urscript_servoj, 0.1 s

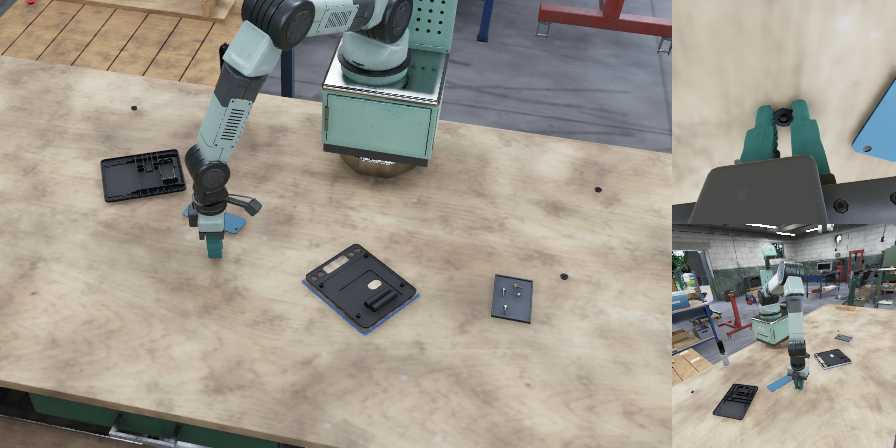R joints 22 61 -12 99 29 23 21, 416 -282 15, 0 0 -100, -97 -26 0, 15. Camera 1547 169 1249, -71 -12 -69, -20 98 3
servoj([0.3814, 1.0708, -0.2176, 1.7235, 0.4982, 0.4057, 0.3610])
rq_move(214)

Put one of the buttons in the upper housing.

servoj([0.3993, 1.0674, -0.1940, 1.7235, 0.4491, 0.3979, 0.4005])
rq_move(222)
